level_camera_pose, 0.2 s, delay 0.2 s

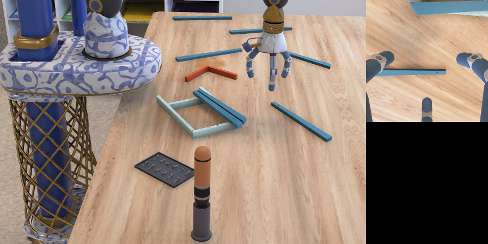R 257 765 1668, -1 100 0, 0 0 100, 101, tips 0 -61 147, 49 28 147, -49 29 147. Base. Camera 903, 0 48 88, 100 0 0
R564691667499600500500500600101t500500500i500500500m500500500 B500500500

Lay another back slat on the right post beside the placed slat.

R581691664500600500500500600073t500513500i488493500m516491500
